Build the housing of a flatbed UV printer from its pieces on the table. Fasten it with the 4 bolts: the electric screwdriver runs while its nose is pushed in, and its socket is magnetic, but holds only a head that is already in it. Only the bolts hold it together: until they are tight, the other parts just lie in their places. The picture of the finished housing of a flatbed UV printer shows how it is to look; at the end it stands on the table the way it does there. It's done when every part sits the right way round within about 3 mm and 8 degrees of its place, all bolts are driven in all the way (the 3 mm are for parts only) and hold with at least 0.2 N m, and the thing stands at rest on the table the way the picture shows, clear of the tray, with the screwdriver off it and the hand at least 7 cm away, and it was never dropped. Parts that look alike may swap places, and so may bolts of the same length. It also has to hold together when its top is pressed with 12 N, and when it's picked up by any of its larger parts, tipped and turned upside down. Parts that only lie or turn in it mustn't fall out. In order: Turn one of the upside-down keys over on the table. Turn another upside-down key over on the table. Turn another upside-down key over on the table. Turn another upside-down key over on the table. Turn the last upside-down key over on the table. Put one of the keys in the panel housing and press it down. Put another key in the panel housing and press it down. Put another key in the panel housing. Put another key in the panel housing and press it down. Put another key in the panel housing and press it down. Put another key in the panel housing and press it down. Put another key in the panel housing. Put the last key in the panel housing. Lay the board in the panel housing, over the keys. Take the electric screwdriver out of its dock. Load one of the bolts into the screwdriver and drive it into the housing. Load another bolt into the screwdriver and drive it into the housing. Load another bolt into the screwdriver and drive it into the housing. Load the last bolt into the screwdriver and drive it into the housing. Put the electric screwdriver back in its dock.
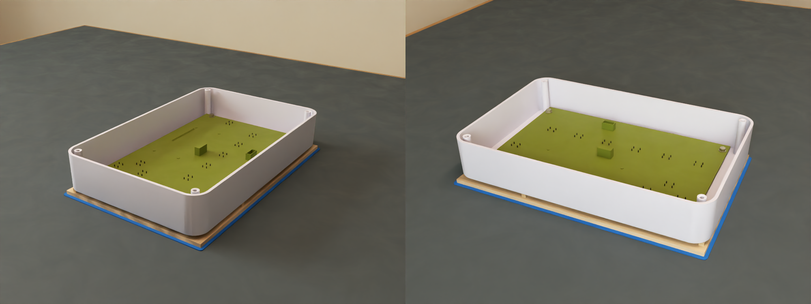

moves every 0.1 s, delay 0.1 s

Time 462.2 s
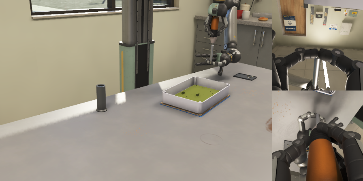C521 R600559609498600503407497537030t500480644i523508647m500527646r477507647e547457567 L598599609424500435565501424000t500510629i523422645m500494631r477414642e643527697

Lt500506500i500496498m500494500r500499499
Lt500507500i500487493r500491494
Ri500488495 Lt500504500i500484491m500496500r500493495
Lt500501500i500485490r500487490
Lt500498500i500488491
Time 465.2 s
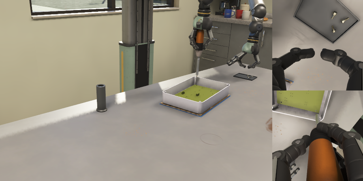C521 R580573594498600504407497537030t500480644i523508647m500527646r477507647e531464552 L663616640493600493598506483009t500514629i523397629m500488631r477399631e661488697

L511516505508495492500
L503516502
L499512500
hold
hold
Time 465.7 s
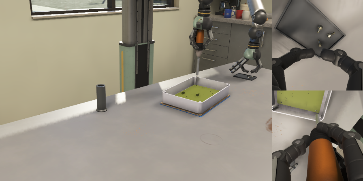C521 R580573594498600504407497537030t500480644i523508647m500527646r477507647e531465552 L666623642500600500599500487009t500514629i523397629m500488631r477399631e660493691

hold
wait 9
Ri500487494
hold
hold
hold
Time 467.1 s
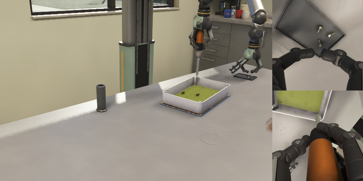C521 R580573594498600504407497537030t500480644i523508647m500527646r477507647e531465552 L666622642500600500599500487009t500514629i523397629m500488631r477399631e660493691

hold
hold
hold
hold
hold
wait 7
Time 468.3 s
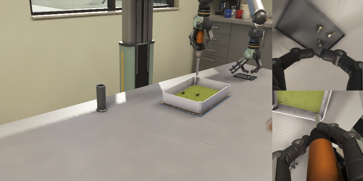C521 R580573594498600504407497537030t500480644i523508647m500527646r477507647e531465552 L666622642500600500599500487009t500514629i523397629m500488631r477399631e660493691

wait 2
R499500500
R500507498e504503502
R500514497500500501500 Le499502498
R499517499
R498515500e503510502
Le500500497
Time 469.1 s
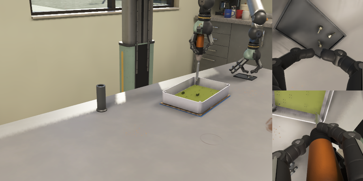C521 R580579593497600504407496537030t500480644i523508647m500527646r477507647e532469552 L666623642500600500599500487009t500514629i523397629m500488631r477399631e660494691

R498500501
hold
hold
hold
hold
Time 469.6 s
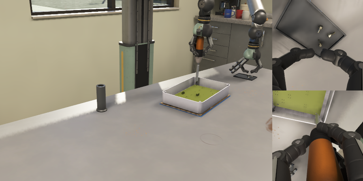C521 R580581594497600504407496537030t500480644i523508647m500527646r477507647e533469553 L666622642500600500599500487009t500514629i523397629m500488631r477399631e660493691

hold
hold
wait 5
R499501500
R499504500
R499505500
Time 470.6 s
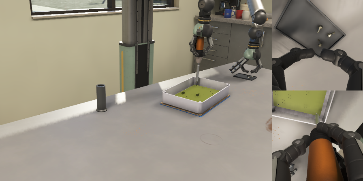C521 R580582593497600504407496537030t500480644i523508647m500527646r477507647e533469553 L666622642500600500599500487009t500514629i523397629m500488631r477399631e660493691

R499505500
R499503500
R499501501
hold
R498499500
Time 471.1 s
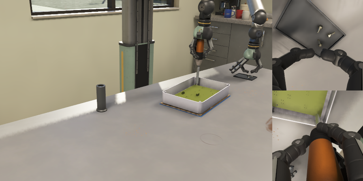C521 R581585593497600504407496537030t500480644i523508647m500527646r477507647e534471553 L666622642500600500599500487009t500514629i523397629m500488631r477399631e660493691

R498499500
R498498501
hold
R497498500
R498498499
R499498498
R501498499
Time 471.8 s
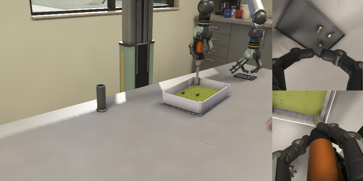C521 R580585593497600504407496537030t500480644i523508647m500527646r477507647e534471553 L666622642500600500599500487009t500514629i523397629m500488631r477399631e660493691

R501498501t500525489
R500499503
R498499503
R496499502
R495499501
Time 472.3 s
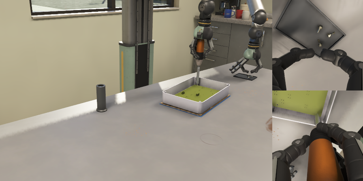C521 R581585594497600503407496537030t500480644i523508647m500527646r477507647e534471553 L666622642500600500599500487009t500514629i523397629m500488631r477399631e660493691

R496499498
R497499496
R500499497
R502499500
R501499502
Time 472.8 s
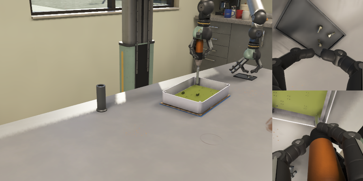C521 R580585593497600504407496537030t500480644i523508647m500527646r477507647e534471553 L666622642500600500599500487009t500514629i523397629m500488631r477399631e660493691

R499499502m500480493
hold
R498500501
hold
R498500500
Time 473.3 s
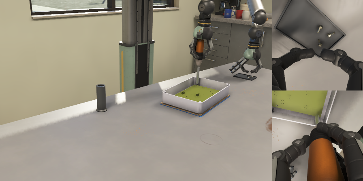C521 R581585593497600503407496537030t500480644i523508647m500527646r477507647e534471553 L666622642500600500599500487009t500514629i523397629m500488631r477399631e660493691

hold
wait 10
R499499500
R499496500
R499494501
R499494501
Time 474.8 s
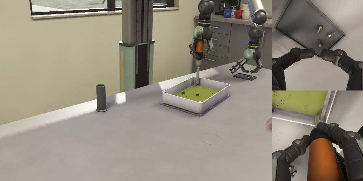C521 R581584593497600504407496537030t500480644i523508647m500527646r477507647e534471553 L666623642500600500599500487009t500514629i523397629m500488631r477399631e660493691

R498496500
hold
hold
hold
hold
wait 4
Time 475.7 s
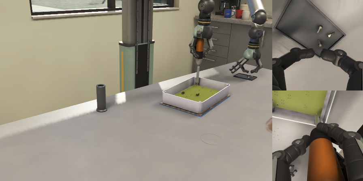C521 R580583593497600504407496537030t500480644i523508647m500527646r477507647e533470553 L666622642500600500599500487009t500514629i523397629m500488631r477399631e660493691

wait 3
R498499500
R497501500
R497501500
R497500500
R498500500
hold
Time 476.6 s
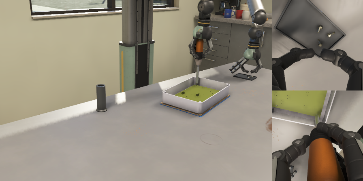C521 R580584593497600504407496537030t500480644i523508647m500527646r477507647e533471553 L666622642500600500599500487009t500514629i523397629m500488631r477399631e660493691

hold
R498498499
R499498499
R500498500
R500498501
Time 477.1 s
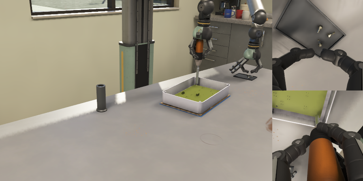C521 R580585593497600504407496537030t500480644i523508647m500527646r477507647e533471553 L666622642500600500599500487009t500514629i523397629m500488631r477399631e660493691

R500498502
R498499503
R496499502
R495499500
R496499498
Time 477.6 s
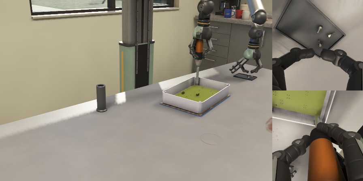C521 R580585594497600504407496537030t500480644i523508647m500527646r477507647e533471553 L666622642500600500599500487009t500514629i523397629m500488631r477399631e660493691

R498499497
R500499497
R502499499
R502499502
R500498504
